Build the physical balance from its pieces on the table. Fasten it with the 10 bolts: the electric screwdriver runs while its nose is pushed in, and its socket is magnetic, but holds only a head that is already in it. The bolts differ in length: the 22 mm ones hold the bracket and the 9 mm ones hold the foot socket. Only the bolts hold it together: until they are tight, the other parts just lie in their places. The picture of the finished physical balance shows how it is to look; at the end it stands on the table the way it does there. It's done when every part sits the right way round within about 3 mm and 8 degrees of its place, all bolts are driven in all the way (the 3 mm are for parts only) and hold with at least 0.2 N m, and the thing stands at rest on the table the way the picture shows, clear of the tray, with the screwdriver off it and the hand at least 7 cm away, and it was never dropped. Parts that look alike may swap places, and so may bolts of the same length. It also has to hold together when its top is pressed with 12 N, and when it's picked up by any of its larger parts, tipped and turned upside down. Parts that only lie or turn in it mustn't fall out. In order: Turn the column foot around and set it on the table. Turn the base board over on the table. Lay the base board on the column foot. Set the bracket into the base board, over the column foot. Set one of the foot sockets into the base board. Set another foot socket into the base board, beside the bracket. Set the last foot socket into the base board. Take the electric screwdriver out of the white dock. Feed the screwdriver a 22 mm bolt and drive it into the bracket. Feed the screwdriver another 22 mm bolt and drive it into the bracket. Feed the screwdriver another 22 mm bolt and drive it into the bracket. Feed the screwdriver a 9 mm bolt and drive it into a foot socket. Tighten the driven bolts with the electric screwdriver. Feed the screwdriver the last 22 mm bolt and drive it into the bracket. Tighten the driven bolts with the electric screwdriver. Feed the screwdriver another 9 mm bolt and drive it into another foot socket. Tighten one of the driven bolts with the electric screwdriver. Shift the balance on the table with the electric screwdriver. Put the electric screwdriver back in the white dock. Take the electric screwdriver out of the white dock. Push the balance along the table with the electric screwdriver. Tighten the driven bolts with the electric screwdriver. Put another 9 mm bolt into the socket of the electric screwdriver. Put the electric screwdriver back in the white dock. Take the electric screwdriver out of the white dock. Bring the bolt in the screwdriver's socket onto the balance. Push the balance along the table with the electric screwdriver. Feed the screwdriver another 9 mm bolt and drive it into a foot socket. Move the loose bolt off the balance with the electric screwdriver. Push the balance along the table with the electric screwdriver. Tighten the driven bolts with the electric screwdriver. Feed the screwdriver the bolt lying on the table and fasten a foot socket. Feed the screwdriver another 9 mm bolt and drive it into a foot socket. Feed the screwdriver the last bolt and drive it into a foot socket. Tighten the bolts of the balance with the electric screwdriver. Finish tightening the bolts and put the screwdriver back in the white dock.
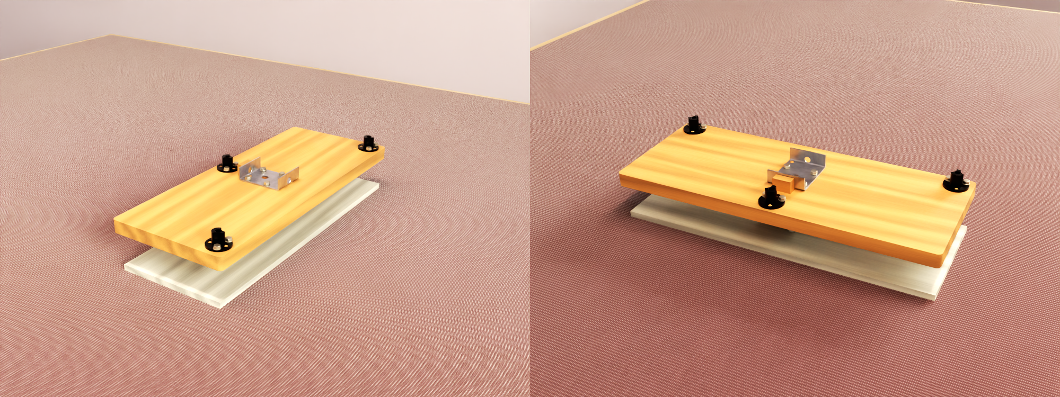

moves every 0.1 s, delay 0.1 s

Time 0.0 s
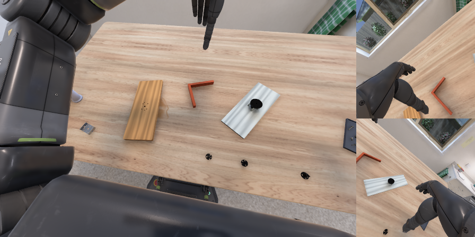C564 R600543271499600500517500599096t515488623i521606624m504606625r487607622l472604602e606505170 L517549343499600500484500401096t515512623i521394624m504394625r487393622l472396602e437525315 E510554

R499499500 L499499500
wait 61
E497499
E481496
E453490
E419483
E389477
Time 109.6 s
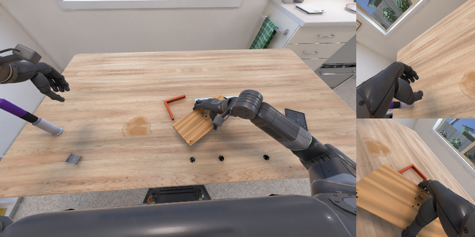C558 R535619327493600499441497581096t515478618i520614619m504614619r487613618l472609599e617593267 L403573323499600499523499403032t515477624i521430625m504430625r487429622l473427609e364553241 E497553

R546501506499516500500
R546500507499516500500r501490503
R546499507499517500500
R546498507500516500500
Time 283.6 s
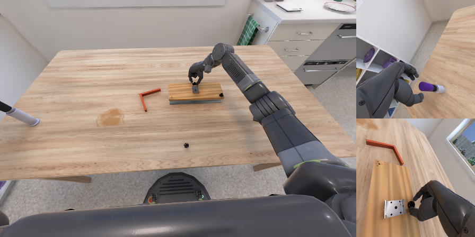C558 R525621390500600500416500553010t515529624i515564626m507545571r490540565l478539557e577580308 L312570331505599491590492457045t514483624i524424626m506423626r490460566l479460559e368547260 E497553

R501489499
R501484499m500499501
R501480499
R501479500m500499501
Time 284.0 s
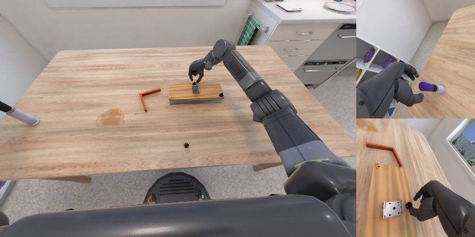C558 R525615390500600500416500553010t515529624i515564626m507544573r490540566l478539559e578578309 L312570331505599491590492457045t514483624i524424626m506423626r490460566l479460559e368547260 E497553

R501482499
R501488499
hold
hold
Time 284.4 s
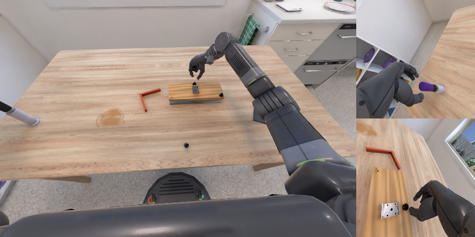C558 R526610390500600500416500553009t515529624i515564626m507543574r490540566l478539559e578576310 L312570331505599491590492457045t514483624i524424626m506423626r490460566l479460559e368547260 E497553

hold
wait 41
R500499496
R499499491500498500500
R498501483500496500500
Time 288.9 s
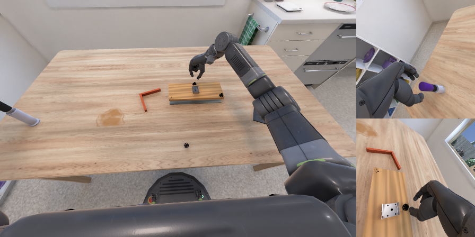C558 R525610389500600500415500553009t515529624i515564626m507543574r490540566l478539559e578576309 L312570331505599491590492457045t514483624i524424626m506423626r490460566l479460559e368547260 E497553

R497503475500493500500
R495504464500491500500e520512489
R492504456499488500500 Le500497500
R491506450499487500500
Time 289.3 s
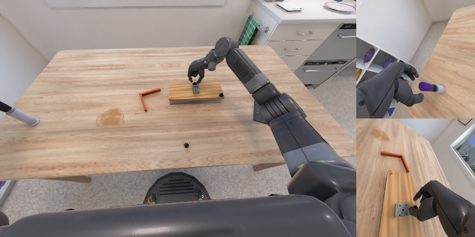C558 R523612376501600500409501542009t515529624i515564626m507543574r490540566l478539559e586581304 L313570331505599491590492457045t514483624i524424626m506423626r490460566l479460559e368547260 E497553

R491507447499486501500
R493508445499486501500t500499500i500501500
R493508445499485501500
R493507445499485500500
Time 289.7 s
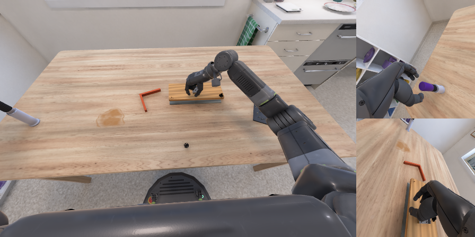C558 R519616355500600500403500524010t515529624i515565626m507543574r490540566l478539559e594587297 L312570332505599491590492457045t514483624i524424626m506423626r490460566l479460559e368546260 E497553

R492506445500486500500
R492506444500486501500
R492507445499485501500
R492507446499485500500
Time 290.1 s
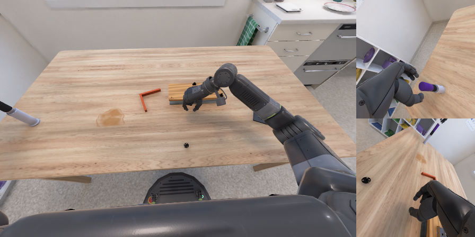C558 R516618335500600500400500507011t515529624i515565626m507543574r490540566l478539559e599590292 L312570332505599491590492457045t514483624i524424626m506423626r490460566l479460559e368546260 E497553

R491507446499486500500
R491506446499486500500t500499500
R492506448499486500500
R493505453499487500500e503505494
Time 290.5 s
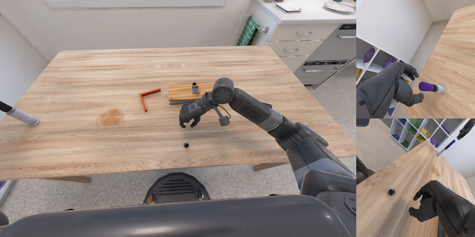C558 R512621311500600500401500484011t515528624i515565626m507543574r490540566l478539559e602595286 L312570332505599491590492457045t514483624i524424626m506423626r490460566l479460559e368546260 E497553

R494504460499490501500
R496503469500492501500
R497502479500495500500
R498501488500497500500
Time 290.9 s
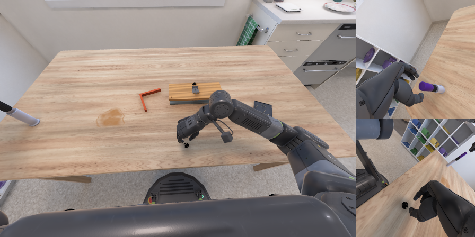C558 R509623299500600500404500473011t515528624i515565626m507543574r490540566l478539559e602596285 L312570332505599491590492457045t514483624i524424626m506423626r490460566l479460559e368546261 E497553

hold
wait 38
Rt500501500
R502500499
R503502497i500499500
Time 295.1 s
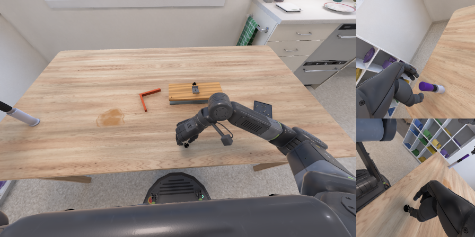C558 R509623298500600500404500472011t515528624i515565626m507543574r490540566l478539559e602596284 L312570332505599491590492457045t514483624i524424626m506423626r490460566l479460559e368546260 E497553

R504504495t500501500i500498500
R504506492t501507498i501493498r500500499
R505508491t501515496i502485495m500500497r500500497l501500498
R506509491499500500500t502525491i504476490
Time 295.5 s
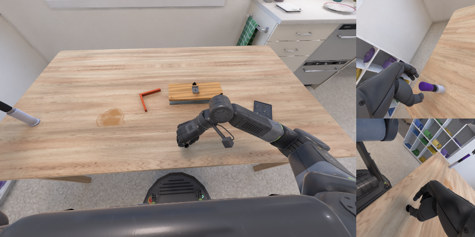C558 R510625296500600500404500472007t515530624i515562625m507543574r490540566l478539559e603597283 L312570332505599491590492457045t514483624i524424626m506423626r490460566l479460559e368546260 E497553

R506510491m500500497r500500497l501500497
R505511493t503520491i504482491m500500497r500500497
R504511495t503521490i504481490m500500497r500500497l500500498
R503512498t503522490i504480490m500500497r500500497l500500498
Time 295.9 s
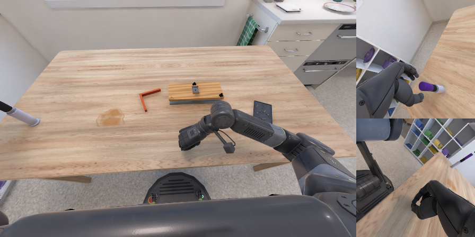C558 R512629293500600499404500472000t516542621i517551622m507543570r490540562l479539556e606598279 L312570332505599491590492457045t514483624i524424626m506423626r490460566l479460559e368546261 E497553

R502510499t503521490m500500497r500500497l500501498
R501508500t503520491i504481491m500500497r500501497l500501498
R501504500t502517493i503483492m500500497l500501498
Rt502515494i503486493r500501498l500501498
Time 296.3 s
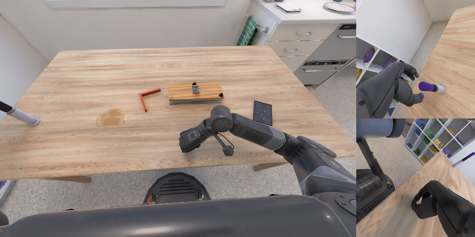C558 R512634292500600499404500472000t515542621i517551623m507544566r490540559l479540553e606599277 L312570332505599491590492457045t514483624i524424626m506423626r490460566l479460559e368546261 E497553

Rt502513496i502488495m500501498
Rt502510497i502491497r499501499l500501499
Rt501508497i501492497r499501499
Rt500495502i499506502m499499511r500499509l501498508
R500499500
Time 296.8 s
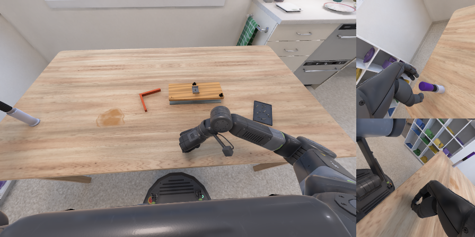C558 R512634292500600499404500472000t515540623i517552624m507544566r490541558l479541553e606599277 L312570332505599491590492457045t514483624i524424626m506423626r490460566l479460559e368546261 E497553

R499499502
R499499504l500500502
R499499505
R499498505
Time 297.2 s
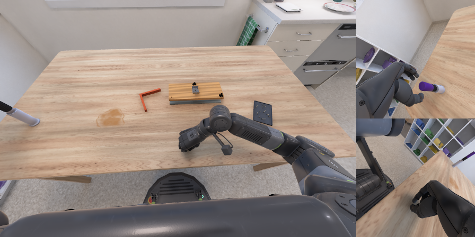C558 R512634293500600499404500472000t515537624i516557625m506544574r490540566l479539559e606599278 L312570332505599491590492457045t514483624i524424626m506423626r490460566l479460559e368546261 E497553

R499498505
R499497505
R499497505
R499497506
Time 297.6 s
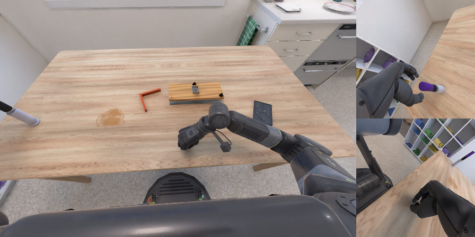C558 R511633296500600499404500472000t515537625i516557625m506544574r490540566l479539560e605599279 L312570332505599491590492457045t514483624i524424626m506423626r490460566l479460559e368546261 E497553

R499497506
R499498506
R499498506
R499498506
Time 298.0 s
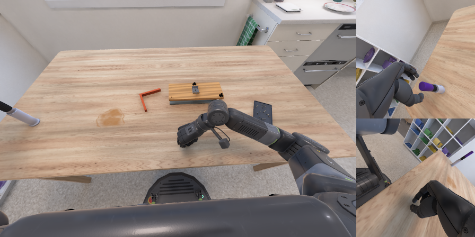C558 R510633298500600499404500472000t515537625i516557625m506544574r490540566l479539560e603599281 L312570332505599491590492457045t514483624i524424626m506423626r490460566l479460559e368546261 E497553

R499498506
R499498506
R499498506
R499498506
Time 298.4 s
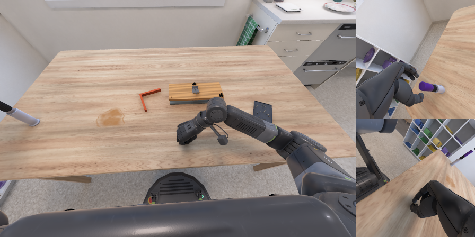C558 R509632301500600499404500472000t515537625i516557625m506544574r490540566l479539560e602599282 L312570332505599491590492457045t514483624i524424626m506423626r490460566l479460559e368546261 E497553

R499498506
R499498506
R499498506i500499500
R499498506
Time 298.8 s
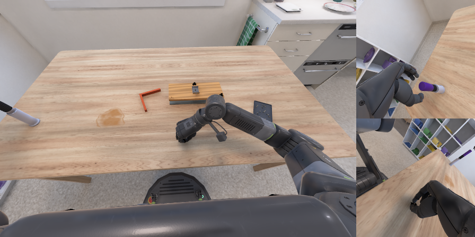C558 R509631304500600499404500472000t515536625i516558625m506544574r490540566l479539560e601598284 L312570332505599491590492457045t514483624i524424626m506423626r490460566l479460559e368546261 E497553

R499498506
R499497506
R499497506
R499497505
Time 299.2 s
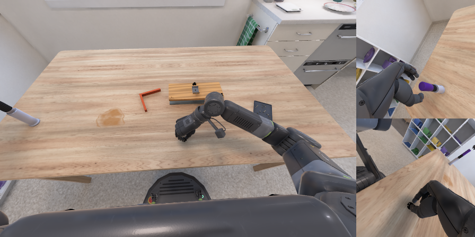C558 R508631306500600499404500472000t515536625i516557626m506544574r490540566l479539560e599598285 L312570332505599491590492457045t514483624i524424626m506423626r490460566l479460559e368546260 E497553

R499497505
R500494504
R500491503t500499500i500502500
R501488500t500495500i499505500
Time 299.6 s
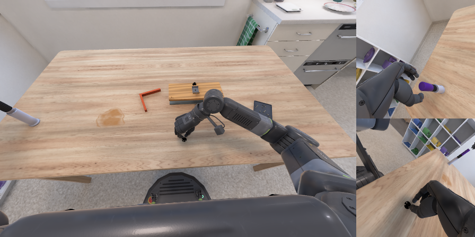C558 R508629308500600499404500472000t515536625i516557625m506544574r490540566l479539560e598598287 L312570332505599491590492457045t514483624i524424626m506423626r490460566l479460559e368546260 E497553

R501486497t500499500i500502500
R501487496t500494500i499506500
R502490496t500494500i499506500
R502494497
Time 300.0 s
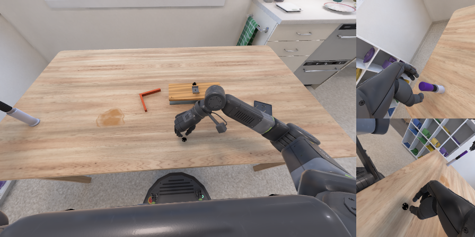C558 R508625308500600499404500472006t515532625i516561625m506544574r490540566l479539560e598596288 L312570332505599491590492457045t514483624i524424626m506423626r490460566l479460559e368546260 E497553

hold
hold
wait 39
R501501499500503500500
R501505499501507501500
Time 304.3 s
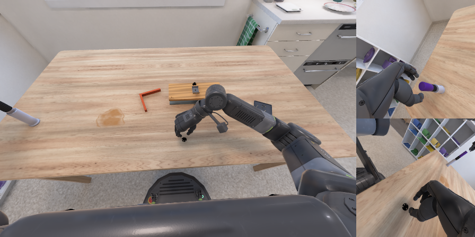C558 R508624307500600499404500472012t515528625i515565625m506544574r490540566l479539560e599596288 L312570332505599491590492457045t514483624i524424626m506423626r490460566l479460559e368546260 E497553

R502512498501511501500
R504518499501515500500
R503520498500515500500
R502517498500510500500
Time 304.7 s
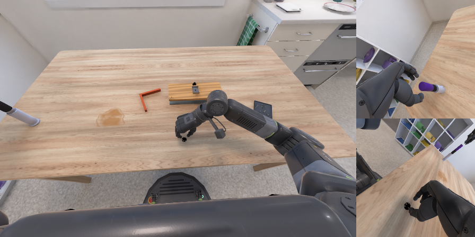C558 R508628307500600499401499486012t515528625i515565625m506544574r490540566l479539560e601598284 L313570332505599491590492457045t514483624i524424626m506423626r490460566l479460559e368546260 E497553

R501512499500505500500
R501507500
R501504499
R501501499
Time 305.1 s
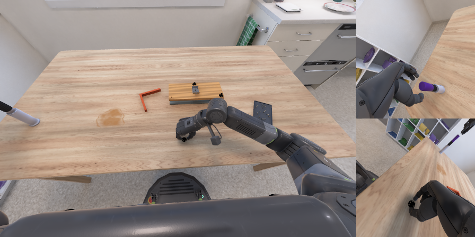C558 R508634307500600499400500495012t515528625i515565625m506544574r490540566l479539560e602600280 L312570332505599491590492457045t514483624i524424626m506423626r490460566l479460559e368546261 E497553

hold
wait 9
Rt500503500i500499500
Rt500506500i500495500
Rt500506500
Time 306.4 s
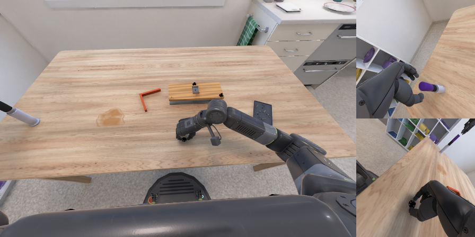C558 R508634307500600499400500495008t515530625i515563625m506544574r490540566l479539560e602600280 L312570332505599491590492457045t514483624i524424626m506423626r490460566l479460559e368546260 E497553

Rt500506500i500495500
Rt500505500i501495500
Rt500505500i501495500
Rt500505500i500499500
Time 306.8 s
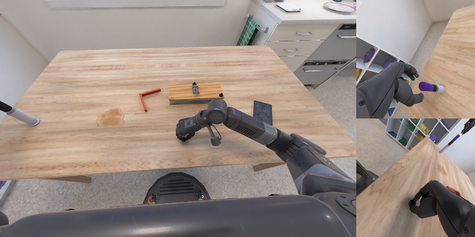C558 R508634307500600499400500495000t515536625i516559626m506544574r490540566l479539560e602600280 L312570332505599491590492457045t514483624i524424626m506423626r490460566l479460559e368546260 E497553

Rt500504498i500496498
Rt501508497i501491497m500500497r500500498l500500498
Rt501508497i502490497r500500497
Rt501508497m500500497l500500497
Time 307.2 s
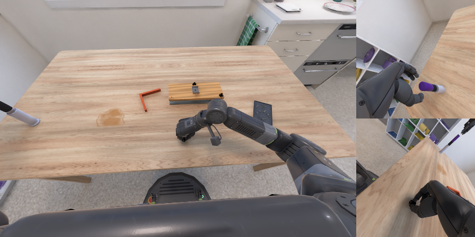C558 R508634307500600499400500495000t515537624i516557625m506544573r490540564l479539558e602600280 L312570332505599491590492457045t514483624i524424626m506423626r490460566l479460559e368546261 E497553

Rm500500497r500500497
Rm500500497r500500497l501500498
R501498500m500500497r500500497l501501498
R501496500m500500497r500500497l500500498
